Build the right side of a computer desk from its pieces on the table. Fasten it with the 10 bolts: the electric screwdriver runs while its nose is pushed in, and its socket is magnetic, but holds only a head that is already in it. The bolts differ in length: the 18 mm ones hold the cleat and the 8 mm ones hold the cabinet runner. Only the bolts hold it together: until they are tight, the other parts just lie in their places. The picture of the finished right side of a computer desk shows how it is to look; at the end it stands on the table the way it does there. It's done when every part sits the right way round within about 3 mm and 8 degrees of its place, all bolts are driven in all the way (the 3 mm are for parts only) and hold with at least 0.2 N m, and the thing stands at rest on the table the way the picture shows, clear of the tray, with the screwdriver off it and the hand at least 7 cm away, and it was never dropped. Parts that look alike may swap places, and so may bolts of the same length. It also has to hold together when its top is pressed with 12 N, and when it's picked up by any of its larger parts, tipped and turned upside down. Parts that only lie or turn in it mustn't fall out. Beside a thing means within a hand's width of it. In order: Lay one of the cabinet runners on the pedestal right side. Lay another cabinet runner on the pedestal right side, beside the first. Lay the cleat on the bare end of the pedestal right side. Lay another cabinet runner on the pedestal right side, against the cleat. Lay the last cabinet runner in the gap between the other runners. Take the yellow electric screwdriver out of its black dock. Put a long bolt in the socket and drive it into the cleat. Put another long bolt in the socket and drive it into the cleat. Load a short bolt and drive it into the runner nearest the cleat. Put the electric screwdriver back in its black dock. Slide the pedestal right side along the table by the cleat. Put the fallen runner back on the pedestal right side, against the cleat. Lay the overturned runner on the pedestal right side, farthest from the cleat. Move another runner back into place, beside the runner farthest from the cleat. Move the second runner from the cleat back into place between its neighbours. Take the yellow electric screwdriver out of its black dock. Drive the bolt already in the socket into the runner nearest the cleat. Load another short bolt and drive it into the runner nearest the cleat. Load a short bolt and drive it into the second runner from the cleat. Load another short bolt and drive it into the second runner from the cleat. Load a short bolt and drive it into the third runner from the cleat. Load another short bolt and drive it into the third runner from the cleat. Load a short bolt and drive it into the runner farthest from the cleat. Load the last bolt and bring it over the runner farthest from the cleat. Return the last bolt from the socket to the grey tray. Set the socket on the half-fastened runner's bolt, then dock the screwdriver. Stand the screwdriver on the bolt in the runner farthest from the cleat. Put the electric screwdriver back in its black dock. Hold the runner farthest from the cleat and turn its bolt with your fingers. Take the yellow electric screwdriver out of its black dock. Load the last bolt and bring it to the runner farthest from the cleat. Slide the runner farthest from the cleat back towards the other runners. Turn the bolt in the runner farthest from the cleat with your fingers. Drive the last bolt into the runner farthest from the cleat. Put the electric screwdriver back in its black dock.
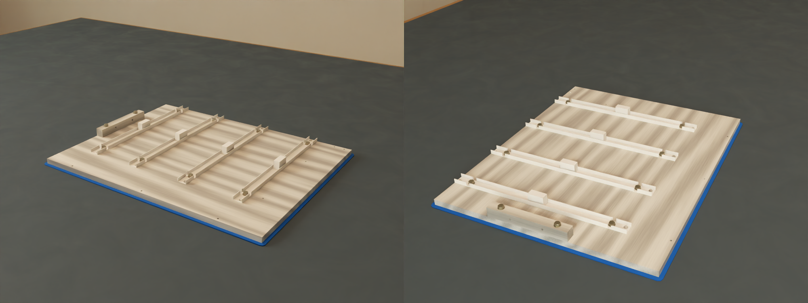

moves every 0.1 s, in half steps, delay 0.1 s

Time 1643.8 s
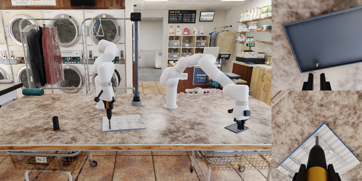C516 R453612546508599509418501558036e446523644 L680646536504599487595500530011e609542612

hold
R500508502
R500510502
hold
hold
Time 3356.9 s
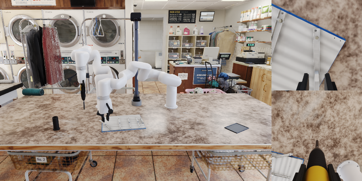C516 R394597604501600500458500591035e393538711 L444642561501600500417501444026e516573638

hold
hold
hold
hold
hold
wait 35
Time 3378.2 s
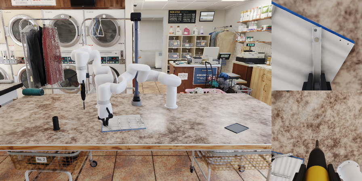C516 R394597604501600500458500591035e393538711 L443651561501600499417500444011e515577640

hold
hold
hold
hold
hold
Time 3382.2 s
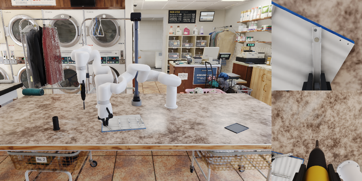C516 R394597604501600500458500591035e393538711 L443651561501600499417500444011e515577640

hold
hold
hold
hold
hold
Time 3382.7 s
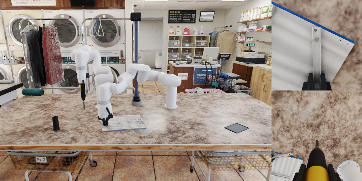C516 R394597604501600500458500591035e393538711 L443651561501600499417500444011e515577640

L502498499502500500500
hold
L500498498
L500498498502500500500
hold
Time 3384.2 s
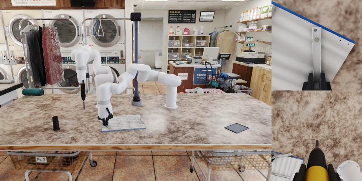C516 R394597604501600500458500591035e393538711 L444651561500600500417500444011e515576639

hold
hold
hold
hold
hold
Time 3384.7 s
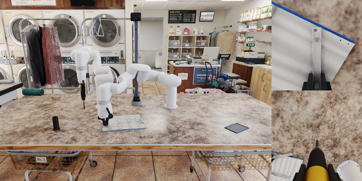C516 R394597604501600500458500591035e393538711 L444651561500600500417500444011e515576639

hold
hold
hold
hold
hold
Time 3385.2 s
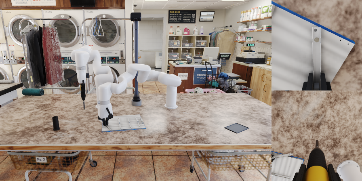C516 R394597604501600500458500591035e393538711 L444651561500600500417500444011e515576639

hold
hold
hold
hold
hold
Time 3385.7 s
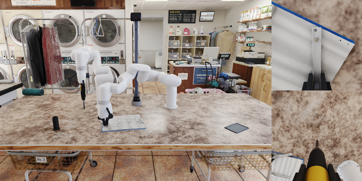C516 R394597604501600500458500591035e393538711 L444651561500600500417500444011e515576639

hold
hold
hold
L500498502
hold
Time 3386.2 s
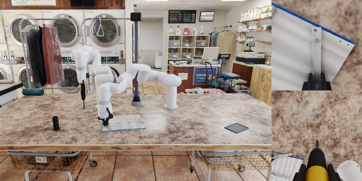C516 R394597604501600500458500591035e393538711 L444651561500600501417500444011e515576639

hold
hold
hold
hold
hold
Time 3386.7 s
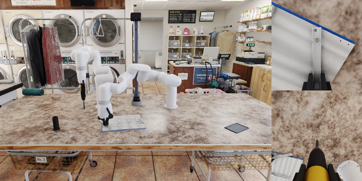C516 R394597604501600500458500591035e393538711 L444650561500600501417500444011e515576639

hold
hold
hold
hold
hold
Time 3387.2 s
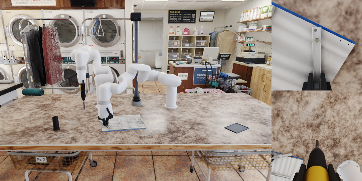C516 R394597604501600500458500591035e393538711 L444650561500600501417500444011e515576639

hold
hold
hold
hold
hold
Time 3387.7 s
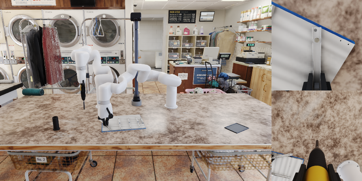C516 R394597604501600500458500591035e393538711 L444650561500600501417500444011e515576639

hold
hold
hold
hold
hold
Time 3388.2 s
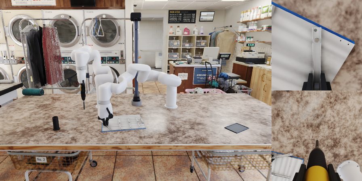C516 R394597604501600500458500591035e393538711 L444650561500600501417500444011e515576639

hold
hold
hold
hold
hold
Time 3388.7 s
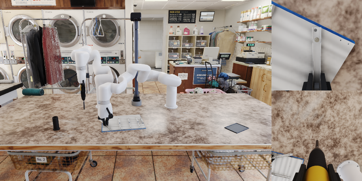C516 R394597604501600500458500591035e393538711 L444650561500600501417500444011e515576639

hold
hold
hold
hold
hold
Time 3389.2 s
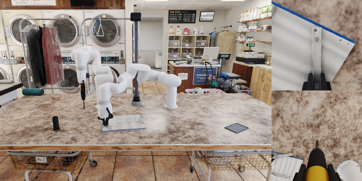C516 R394597604501600500458500591035e393538711 L444650561500600501417500444011e515576639

hold
hold
hold
hold
hold
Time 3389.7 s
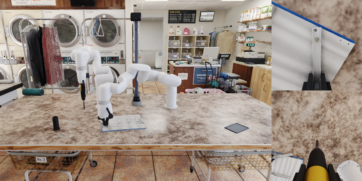C516 R394597604501600500458500591035e393538711 L444650561500600501417500444011e515576639

L502498500500502500500
L504498501500506500500
L505498503500510500500
L505498503500512500500
L505498503500510500500e500486506
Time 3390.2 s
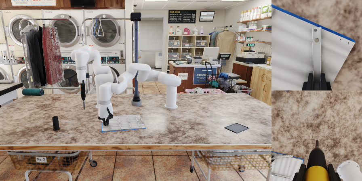C516 R394597604501600500458500591035e393538711 L444650561500600501414500449011e515575640

L507498504500510500500
L507498504498512500500
L505498503499510498500
hold
L502498499500502500500
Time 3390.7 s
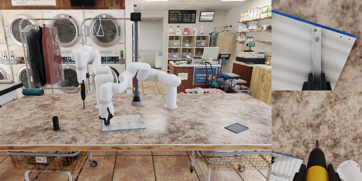C516 R394597604501600500458500591035e393538711 L446650562500600501410500457011e515573642

hold
hold
hold
hold
hold
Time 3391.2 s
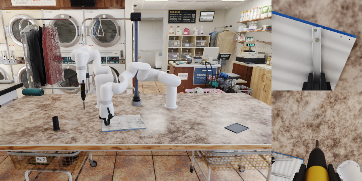C516 R394597604501600500458500591035e393538711 L446650562500600501409500458011e515573642

hold
hold
hold
hold
hold
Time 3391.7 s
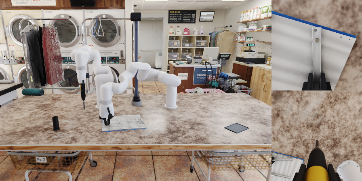C516 R394597604501600500458500591035e393538711 L446650562500600501409500458011e515573642

hold
hold
hold
hold
hold
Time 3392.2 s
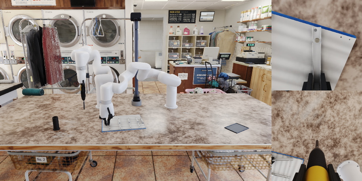C516 R394597604501600500458500591035e393538711 L446650562500600501409500458011e515573642

hold
hold
hold
hold
hold
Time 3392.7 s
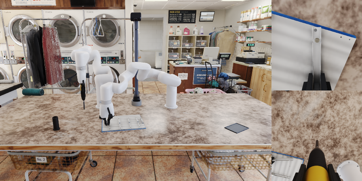C516 R394597604501600500458500591035e393538711 L446650562500600501409500458011e515573642

hold
hold
hold
hold
hold
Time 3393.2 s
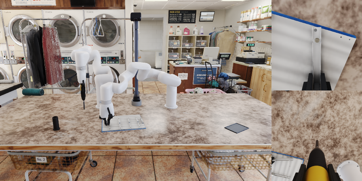C516 R394597604501600500458500591035e393538711 L446650562500600501409500458011e515573642

hold
hold
hold
hold
hold
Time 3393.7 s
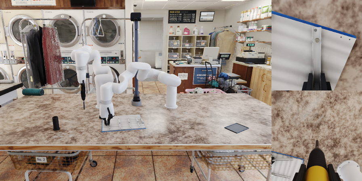C516 R394597604501600500458500591035e393538711 L446650562500600501409500458011e515573642

hold
hold
hold
hold
hold
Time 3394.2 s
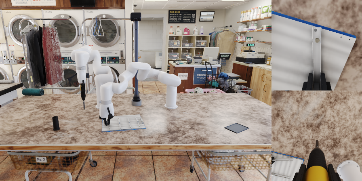C516 R394597604501600500458500591035e393538711 L446650562500600501409500458011e515573642

hold
hold
hold
hold
hold
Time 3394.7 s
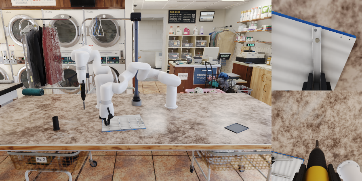C516 R394597604501600500458500591035e393538711 L446650562500600501409500458011e515573642

hold
hold
hold
hold
hold
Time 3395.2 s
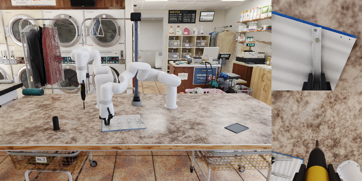C516 R394597604501600500458500591035e393538711 L446650562500600501409500458011e515573642

hold
hold
hold
hold
hold
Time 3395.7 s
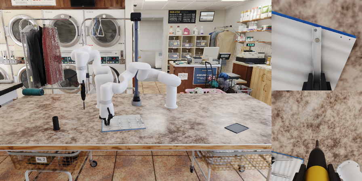C516 R394597604501600500458500591035e393538711 L446650562500600501409500458011e515573642

hold
hold
hold
hold
hold
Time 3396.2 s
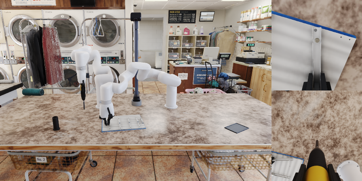C516 R394597604501600500458500591035e393538711 L446650562500600501409500458011e515573642

hold
hold
hold
hold
hold
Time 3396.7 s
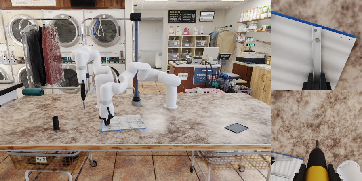C516 R394597604501600500458500591035e393538711 L446650562500600501409500458011e515573642

hold
hold
hold
hold
L500498500500502500500
